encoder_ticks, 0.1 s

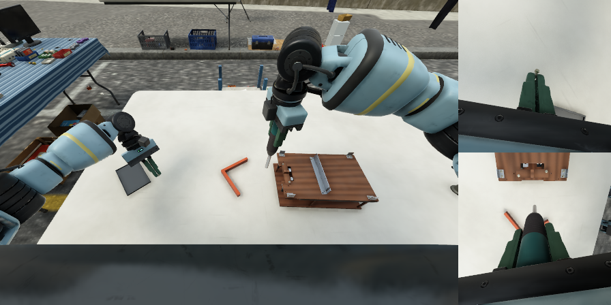R joints 108 31 -78 103 -90 102 -29, 471 -127 280, 1 -2 -100, -98 -19 0, 33. L joints 76 41 -64 68 97 -95 69, 484 277 69, -39 -40 -83, -73 68 2, 2. Torso joints 458. Base. Camera 158 0 607, 62 0 -78, 0 -100 0
3276,2404,1160,3219,1024,3206,1714,33,2911,2515,1319,2820,3154,962,2833,2,458,0,0,2048

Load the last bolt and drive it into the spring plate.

3312,2345,1133,3240,1057,3184,1785,0,2887,2476,1338,2794,3259,915,2842,3,456,0,0,2048
